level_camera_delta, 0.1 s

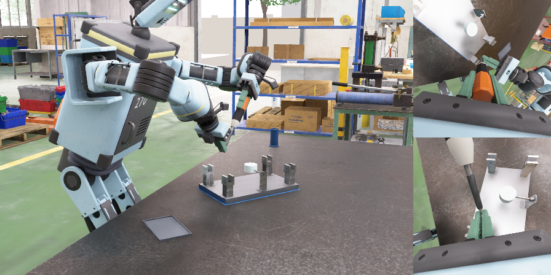R 56 402 1577, 37 78 50, 81 0 -59, 3. L 126 275 1674, -37 77 -53, -28 -63 -72, 30. Base. Camera 558, 0 22 97, 100 0 0

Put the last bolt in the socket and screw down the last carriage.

R501498502500500500498 L500500499500500500470 B500500500
